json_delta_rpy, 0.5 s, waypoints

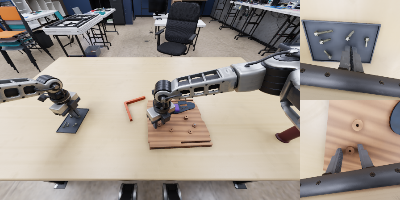R 386 -45 793, 0 0 -100, 50 -86 0, 36. L 445 386 776, 0 0 -100, 97 -23 0, 4. Base. Head 0 47. Camera 120 0 1243, 68 0 -73, 0 -100 0

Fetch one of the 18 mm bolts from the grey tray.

{"right": {"position": {"x": -4.0, "y": -40.3, "z": 59.2}, "rotation": {"roll": 0.0, "pitch": 0.1, "yaw": 0.0}}, "left": {"position": {"x": 9.4, "y": -46.7, "z": 41.6}, "rotation": {"roll": -10.5, "pitch": 4.1, "yaw": -1.6}, "grip": 0.00}, "base": {"forward": -0.2, "left": 0.0, "turn_left": 0.0}}
